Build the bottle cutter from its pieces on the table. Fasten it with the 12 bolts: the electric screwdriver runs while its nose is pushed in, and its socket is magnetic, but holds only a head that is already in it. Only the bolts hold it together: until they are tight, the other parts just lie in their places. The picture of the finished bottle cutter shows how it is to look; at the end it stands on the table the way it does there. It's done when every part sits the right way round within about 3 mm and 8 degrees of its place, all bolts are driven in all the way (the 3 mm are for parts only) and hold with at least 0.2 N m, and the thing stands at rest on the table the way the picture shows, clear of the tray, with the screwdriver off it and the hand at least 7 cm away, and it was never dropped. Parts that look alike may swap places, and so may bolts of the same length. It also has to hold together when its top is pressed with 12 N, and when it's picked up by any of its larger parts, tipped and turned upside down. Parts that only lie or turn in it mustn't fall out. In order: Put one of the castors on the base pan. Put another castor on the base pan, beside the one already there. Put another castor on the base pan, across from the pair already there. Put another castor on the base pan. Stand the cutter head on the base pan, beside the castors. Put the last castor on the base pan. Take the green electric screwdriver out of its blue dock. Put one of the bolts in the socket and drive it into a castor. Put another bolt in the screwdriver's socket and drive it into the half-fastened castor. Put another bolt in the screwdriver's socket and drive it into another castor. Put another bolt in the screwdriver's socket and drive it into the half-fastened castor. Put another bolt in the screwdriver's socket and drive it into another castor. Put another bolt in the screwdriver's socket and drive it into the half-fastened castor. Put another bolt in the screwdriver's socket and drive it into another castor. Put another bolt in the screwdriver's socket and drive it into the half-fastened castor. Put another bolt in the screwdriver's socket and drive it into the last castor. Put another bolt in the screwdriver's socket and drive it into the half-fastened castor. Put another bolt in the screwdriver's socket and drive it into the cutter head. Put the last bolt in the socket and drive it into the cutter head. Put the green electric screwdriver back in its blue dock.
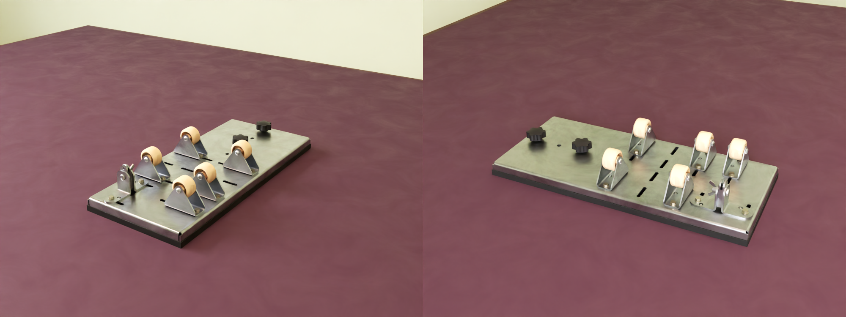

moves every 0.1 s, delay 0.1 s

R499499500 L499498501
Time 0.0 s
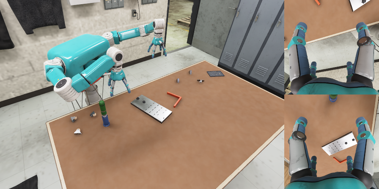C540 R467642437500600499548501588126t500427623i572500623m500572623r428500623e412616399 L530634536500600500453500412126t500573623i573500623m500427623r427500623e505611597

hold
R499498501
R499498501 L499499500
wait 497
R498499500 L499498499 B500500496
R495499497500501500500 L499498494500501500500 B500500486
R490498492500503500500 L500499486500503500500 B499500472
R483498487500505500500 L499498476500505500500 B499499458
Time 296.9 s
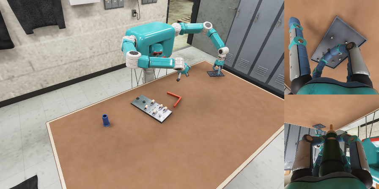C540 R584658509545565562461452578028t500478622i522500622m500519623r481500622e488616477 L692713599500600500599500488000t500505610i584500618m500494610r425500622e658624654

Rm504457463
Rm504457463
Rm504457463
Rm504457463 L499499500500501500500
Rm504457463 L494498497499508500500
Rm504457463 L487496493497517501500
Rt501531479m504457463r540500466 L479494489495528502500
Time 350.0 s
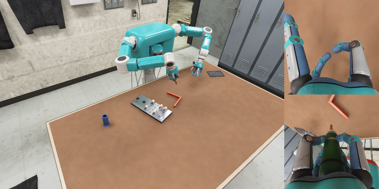C540 R558658492530585543423495564028t500479621i522500622m500519623r481500622e472625475 L625701560471587460404475516009t500511611i592500613m500489611r405500610e658634647

R463501481484483501500i457498461r541497464 L538505525521458509500i503500497
R463502481485483502500i457497461r541497464 L538504525519458508500i503500497
R462503481485482503500i457497461r541497464 L538505526519457506500
R462502481485482503500i457497461r541497464 L538505526518456504500
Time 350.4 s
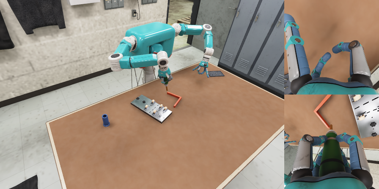C540 R541661483519594527409506542028t500479621i522500622m500519623r481500622e461621476 L642704571480594473420468449009t500511611i591500613m500489611r405500610e658629653

R463502482486482504500i457497461r541497464 L538505525516455502500
R463502482487482505500i457497461r541497464 L538505525515455501500
R464502482487482506500i457497461r541497464 L538505526514455500500
R468502484489483506500i457497461r541497464 L537504525512456498500
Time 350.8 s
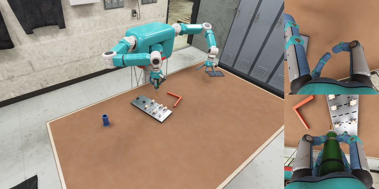C540 R525663474507599511401506514028t500479621i522500622m500519623r481500622e451618478 L659707582490599487473485405010t500511611i591500613m500489611r405500610e658627656

R473501487491486505500i457497461r541497464 L534503522511459497500e500496499
R481501491494490504500i457497461r541497464 L527503518508467497500
R487503495496494503500i457497461r541497464 L520504513505476496500
R494504498498497502500i457497461r541497464 L510507508503487498500
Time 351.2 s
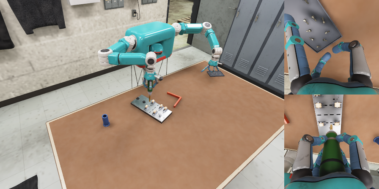C540 R514665469499600499400499495028t500479621i522500622m500519623r481500622e444615481 L673710591498600498527498404010t500511611i591500613m500489611r405500610e657626656

R498502499i457497461r541497464 L504506503501495499500
R500501501i457497461r541497464 L501504501
R500500501i457497461r541497464 L500502500
Ri457497461r541497464
